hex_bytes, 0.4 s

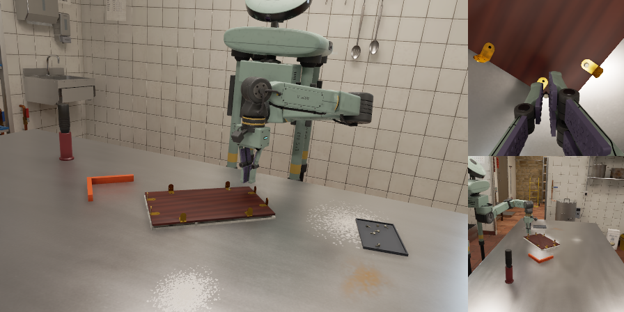R 71 337 930, 2 100 -4, -79 4 61, 6. Base. Camera 403, 2 29 96, 100 -8 0

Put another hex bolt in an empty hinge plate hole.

7AF7B883B7C17D7847FF5800800800
